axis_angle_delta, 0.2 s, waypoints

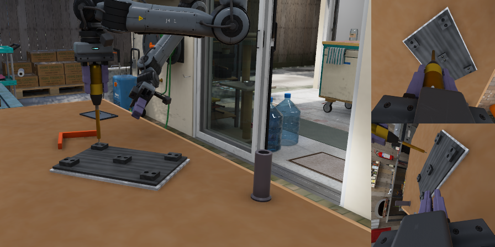R 201 -84 101, 43 82 -38, 34 -53 -77, 8. L 357 87 221, -1 1 -100, -100 -6 1, 35. Base. Camera 517 1144 400, -36 -90 -26, -93 37 1

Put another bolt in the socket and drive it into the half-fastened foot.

right position: 0.1 -4.8 -0.2; rotation: 0.39 0.91 -0.15 14.9; gripper: 0.9
left position: 4.2 -0.8 -0.9; rotation: -0.26 -0.95 0.18 0.3; gripper: 2.6
base: 0.0 0.0 0.0
